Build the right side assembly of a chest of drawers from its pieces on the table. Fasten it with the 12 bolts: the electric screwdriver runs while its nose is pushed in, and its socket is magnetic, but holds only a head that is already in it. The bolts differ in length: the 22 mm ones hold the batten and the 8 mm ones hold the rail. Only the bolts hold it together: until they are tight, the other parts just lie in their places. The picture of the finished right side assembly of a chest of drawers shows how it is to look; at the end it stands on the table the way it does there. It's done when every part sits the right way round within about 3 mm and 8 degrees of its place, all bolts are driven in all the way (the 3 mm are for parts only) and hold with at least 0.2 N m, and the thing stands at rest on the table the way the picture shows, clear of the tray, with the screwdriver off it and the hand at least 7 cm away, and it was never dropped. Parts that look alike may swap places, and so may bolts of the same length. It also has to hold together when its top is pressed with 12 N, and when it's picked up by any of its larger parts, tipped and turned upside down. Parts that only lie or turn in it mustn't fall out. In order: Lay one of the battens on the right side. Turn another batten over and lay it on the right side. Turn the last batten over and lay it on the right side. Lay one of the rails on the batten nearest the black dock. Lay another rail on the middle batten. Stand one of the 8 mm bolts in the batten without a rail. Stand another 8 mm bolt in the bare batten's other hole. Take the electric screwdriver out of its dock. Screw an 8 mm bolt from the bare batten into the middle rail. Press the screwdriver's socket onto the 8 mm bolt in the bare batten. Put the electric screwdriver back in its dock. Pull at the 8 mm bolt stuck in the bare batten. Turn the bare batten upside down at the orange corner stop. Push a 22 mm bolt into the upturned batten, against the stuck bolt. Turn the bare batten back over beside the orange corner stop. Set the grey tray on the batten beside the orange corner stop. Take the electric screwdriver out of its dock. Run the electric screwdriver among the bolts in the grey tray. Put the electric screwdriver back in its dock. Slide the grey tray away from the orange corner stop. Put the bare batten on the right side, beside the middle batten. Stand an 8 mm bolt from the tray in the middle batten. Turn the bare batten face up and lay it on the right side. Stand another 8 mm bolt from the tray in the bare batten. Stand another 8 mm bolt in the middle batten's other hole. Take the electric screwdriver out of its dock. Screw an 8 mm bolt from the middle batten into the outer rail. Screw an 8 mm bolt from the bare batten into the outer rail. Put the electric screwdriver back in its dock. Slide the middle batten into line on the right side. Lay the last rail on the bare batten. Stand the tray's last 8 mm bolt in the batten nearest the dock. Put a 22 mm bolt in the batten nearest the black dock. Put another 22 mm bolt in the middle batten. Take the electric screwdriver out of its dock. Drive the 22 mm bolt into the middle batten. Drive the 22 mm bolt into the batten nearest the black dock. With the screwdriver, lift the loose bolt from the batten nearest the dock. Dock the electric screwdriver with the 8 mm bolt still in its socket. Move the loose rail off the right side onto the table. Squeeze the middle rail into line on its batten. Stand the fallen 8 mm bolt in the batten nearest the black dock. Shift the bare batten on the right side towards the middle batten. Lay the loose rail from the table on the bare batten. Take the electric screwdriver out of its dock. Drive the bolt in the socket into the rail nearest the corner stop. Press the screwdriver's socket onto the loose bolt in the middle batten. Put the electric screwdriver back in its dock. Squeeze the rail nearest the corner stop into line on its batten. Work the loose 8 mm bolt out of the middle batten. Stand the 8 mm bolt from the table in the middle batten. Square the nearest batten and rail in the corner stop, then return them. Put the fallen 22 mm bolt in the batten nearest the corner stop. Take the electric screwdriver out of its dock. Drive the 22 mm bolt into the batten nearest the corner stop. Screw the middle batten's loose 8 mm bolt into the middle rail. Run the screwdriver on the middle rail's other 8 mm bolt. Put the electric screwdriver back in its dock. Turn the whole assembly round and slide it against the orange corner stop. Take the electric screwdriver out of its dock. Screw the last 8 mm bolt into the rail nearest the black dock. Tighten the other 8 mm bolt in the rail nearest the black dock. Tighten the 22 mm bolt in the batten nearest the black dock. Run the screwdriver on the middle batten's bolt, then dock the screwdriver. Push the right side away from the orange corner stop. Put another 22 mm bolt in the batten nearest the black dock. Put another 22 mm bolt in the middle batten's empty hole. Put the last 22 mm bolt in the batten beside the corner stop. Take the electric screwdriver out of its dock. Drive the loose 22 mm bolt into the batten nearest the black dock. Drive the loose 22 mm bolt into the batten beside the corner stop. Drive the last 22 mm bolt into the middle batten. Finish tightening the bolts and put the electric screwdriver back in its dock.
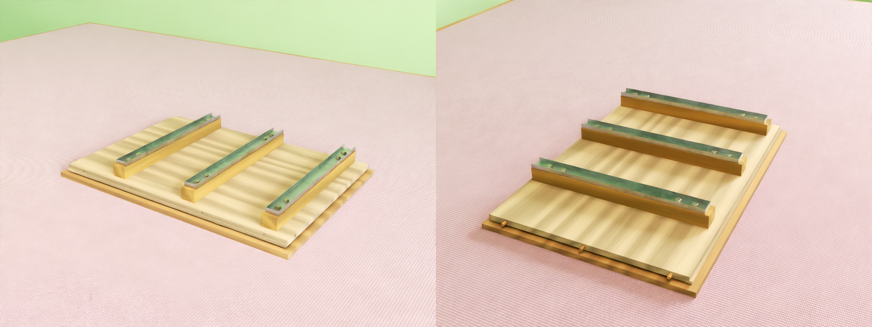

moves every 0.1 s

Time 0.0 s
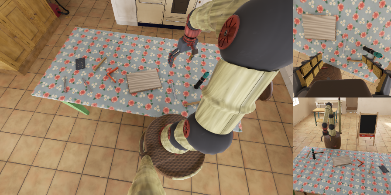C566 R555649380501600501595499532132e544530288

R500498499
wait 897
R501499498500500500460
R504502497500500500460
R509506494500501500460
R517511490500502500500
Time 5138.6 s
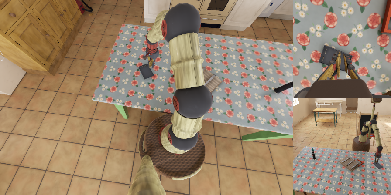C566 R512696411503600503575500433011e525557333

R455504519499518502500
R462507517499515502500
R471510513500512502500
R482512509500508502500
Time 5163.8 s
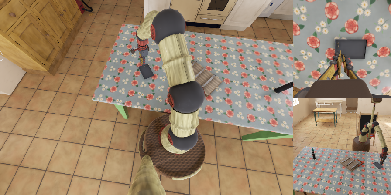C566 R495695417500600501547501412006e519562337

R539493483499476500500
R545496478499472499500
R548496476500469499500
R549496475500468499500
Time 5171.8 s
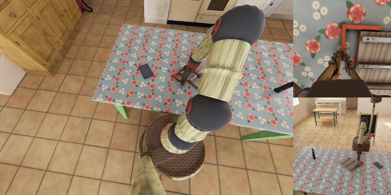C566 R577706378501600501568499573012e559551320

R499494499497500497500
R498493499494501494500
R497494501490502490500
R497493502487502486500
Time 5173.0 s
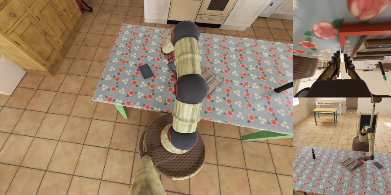C566 R575704380554561441574499567012e539581353

R498504499481500482500
R499503499484500485500
R500502498488500489500
R500501498493500493500
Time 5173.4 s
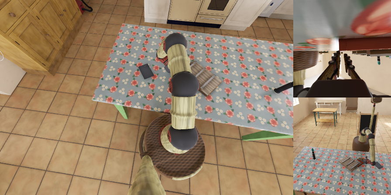C567 R575706380564532430574499567012e535601363

R500500498496500497500
hold
hold
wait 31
R500499499
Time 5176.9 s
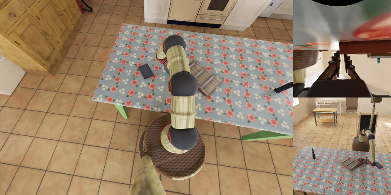C567 R575707380565528429574499567012e534604364

R500501499
R500502499
R500501499
R499500499
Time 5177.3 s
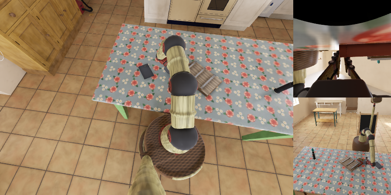C567 R575708380565528429574499567012e534605364

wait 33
R500499499500500500488
hold
R500498499
hold
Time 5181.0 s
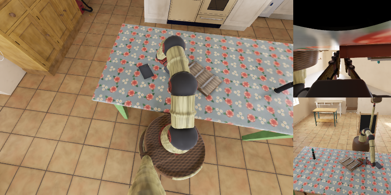C567 R575708380565528429574500567012e534606364

hold
hold
hold
hold
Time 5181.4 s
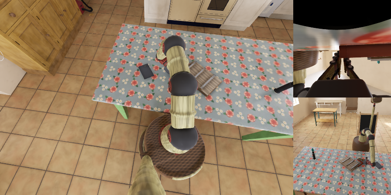C567 R575708380565528429574500567006e534605364

hold
hold
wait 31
R500497499
R499494499
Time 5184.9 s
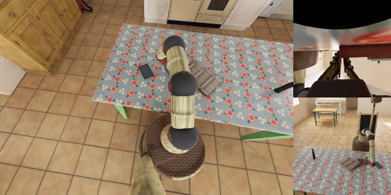C567 R575708380565528429574500567006e534605364

R499489499
R499485499
R500480498
R500476498
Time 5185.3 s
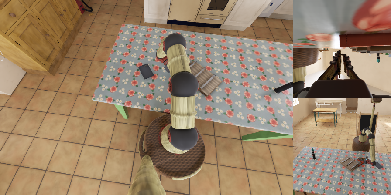C567 R574704380565528429574500568006e534601363

R502474499503500502500
R504476500506500504500
R508480501510501509500
R511485501514501513500
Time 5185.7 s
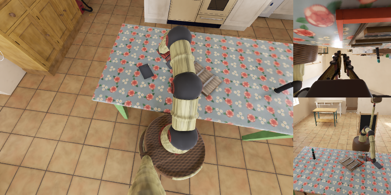C567 R576694381564535432574499568006e537588358

R515489501519501517500
R517492501522501520500
R518494501524501522500
R518495501525500523500
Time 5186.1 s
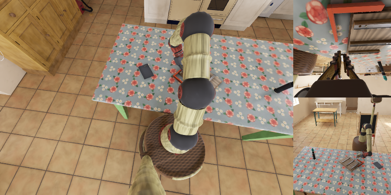C566 R583690382546572448575500567006e547566343

R518496500525500523500
R518496501524501523500
R519498501524501522500
R519499501524500522500
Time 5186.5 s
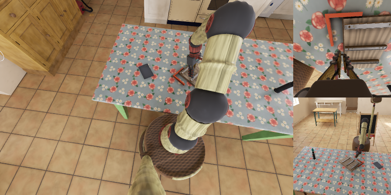C566 R591690383517596479575501566006e558551325

R518500501523500521500
R517502501520500518500
R514507500516500514500
R509511499511500510500
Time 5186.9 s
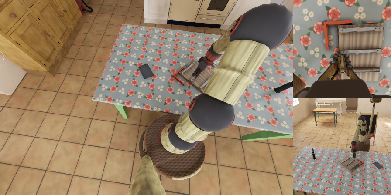C566 R598691384491599507574502567006e569548315

R504512499507500506500
R500512499503500503500
R499509498501500501500
R499505499
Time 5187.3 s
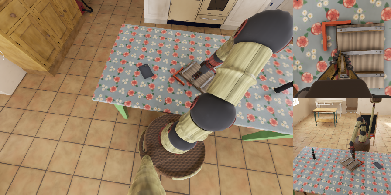C566 R600697384486598513574502567006e573551315

R499502499
R498502498
hold
hold
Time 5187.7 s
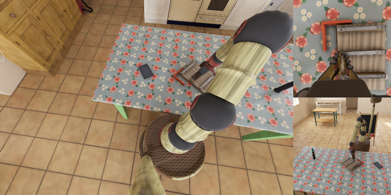C566 R599698384486598513574502567006e573551316

hold
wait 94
R500499499
R500500499
R500501499
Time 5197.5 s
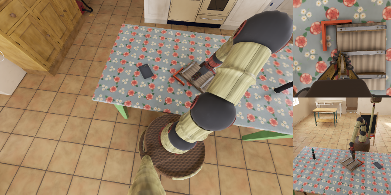C566 R599698384485598513574502567006e573552316

R500502499
R500502499
R500501499
R500500499
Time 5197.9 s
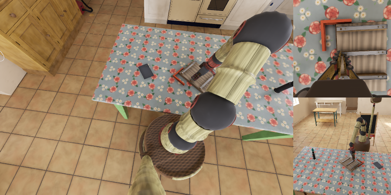C566 R600700384485598513574502567006e574552316

R499501499
R499502499
R499498499
hold
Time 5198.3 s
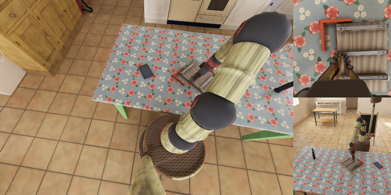C566 R600700384486598513574502567006e574553317

hold
hold
hold
hold
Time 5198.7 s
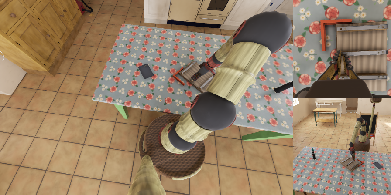C566 R600700384486598513574502567006e574552316

hold
hold
hold
hold
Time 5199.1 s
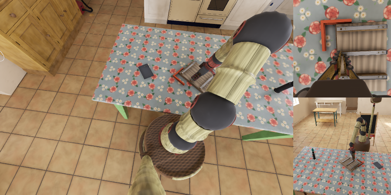C566 R600700384486598513574502567006e574552316

hold
hold
hold
hold
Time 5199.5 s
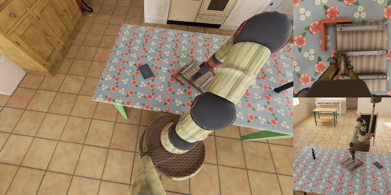C566 R600700384486598513574502567006e574552316

hold
hold
hold
hold
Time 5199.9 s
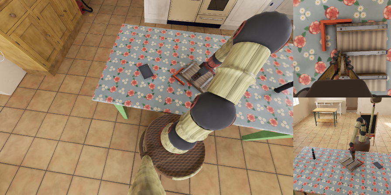C566 R600700384486598513574502567006e574552316

hold
hold
hold
hold
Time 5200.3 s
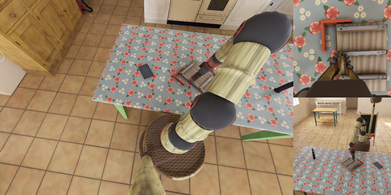C566 R600700384486598513574502567006e574552316

hold
hold
hold
hold
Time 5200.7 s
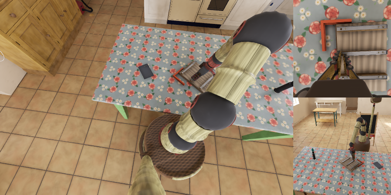C566 R600700384486598513574502567006e574552316

hold
hold
hold
R500499498
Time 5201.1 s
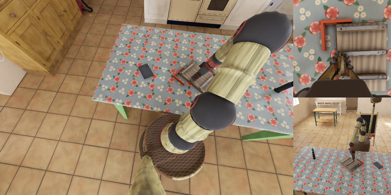C566 R600700384486598513574502567006e574552316

R500500498
hold
R499500499
R499500499
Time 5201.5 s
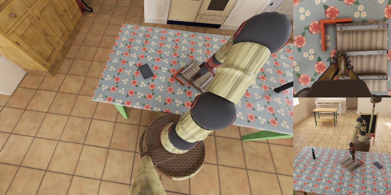C566 R600701384485598513574502567006e574553317

R500501499
R500501499
hold
R499500499
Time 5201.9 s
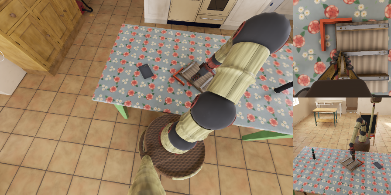C566 R600702384485598513574502567006e574553317

hold
hold
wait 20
R500498499500500500514
R500498499500500500505
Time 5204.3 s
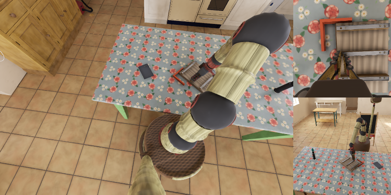C566 R600702384485598513574502567006e574553317

hold
hold
hold
hold
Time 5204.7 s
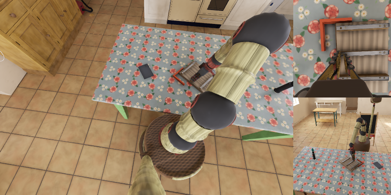C566 R600702384485598513574502567011e575553317

hold
hold
hold
hold
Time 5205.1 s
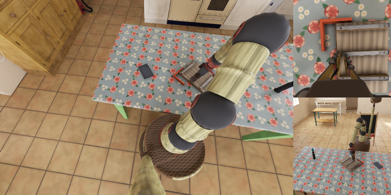C566 R600702384485598513574502567011e575553317

hold
hold
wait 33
R499497499
R499496499
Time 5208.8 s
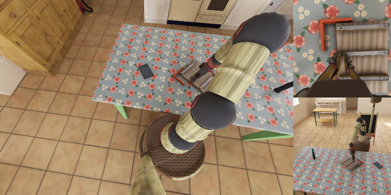C566 R600701384485598513574502567011e574553317

R499494499
R500492498
R500490498
R500490498
